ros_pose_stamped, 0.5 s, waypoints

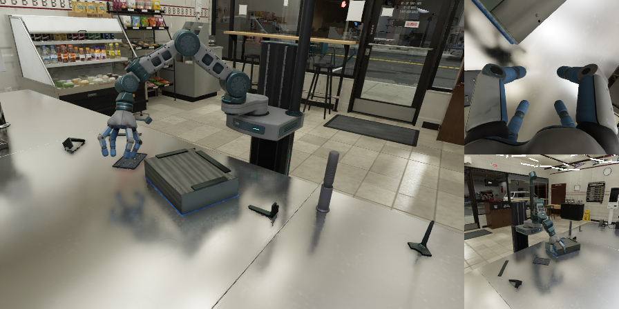R 715 -168 871, 37 22 -90, 92 -19 33, 85, tips 0 -52 158, 52 0 158, 0 52 157, -52 0 157. Base. Camera 1308 776 1358, -74 -53 -41, -60 80 5
pose: {position: {x: 0.7151, y: -0.1677, z: 0.8706}, orientation: {x: 0.740, y: 0.635, z: 0.218, w: 0.037}}
gripper: {position: 0.0852}
thumb: {thumb_x: 0.0000, thumb_y: -0.0520, thumb_z: 0.1578}
index: {index_x: 0.0518, index_y: 0.0000, index_z: 0.1579}
middle: {middle_x: 0.0000, middle_y: 0.0522, middle_z: 0.1574}
ring: {ring_x: -0.0521, ring_y: 0.0000, ring_z: 0.1574}
base: {forward: 0.0000, left: 0.0000, turn_left: 0.000}

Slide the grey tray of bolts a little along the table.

pose: {position: {x: 0.7042, y: -0.2214, z: 0.8386}, orientation: {x: 0.764, y: 0.593, z: 0.254, w: 0.030}}
gripper: {position: 0.0857}
thumb: {thumb_x: 0.0000, thumb_y: -0.0522, thumb_z: 0.1578}
index: {index_x: 0.0521, index_y: 0.0000, index_z: 0.1579}
middle: {middle_x: 0.0000, middle_y: 0.0525, middle_z: 0.1574}
ring: {ring_x: -0.0524, ring_y: 0.0000, ring_z: 0.1575}
